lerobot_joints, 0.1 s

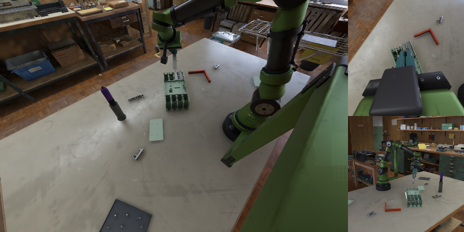R joints -16 16 8 97 -75 82 69, 458 22 256, 36 -61 -70, -79 -60 12, 7. Camera 31 449 536, 41 -41 -81, -71 -71 0
{"j1.pos": -16.0, "j2.pos": 16.4, "j3.pos": 7.5, "j4.pos": 96.9, "j5.pos": -74.9, "j6.pos": 82.5, "j7.pos": 69.5, "grip.pos": 7}

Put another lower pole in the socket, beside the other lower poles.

{"j1.pos": -10.2, "j2.pos": 19.2, "j3.pos": 8.0, "j4.pos": 90.3, "j5.pos": -64.5, "j6.pos": 80.0, "j7.pos": 58.1, "grip.pos": 0}
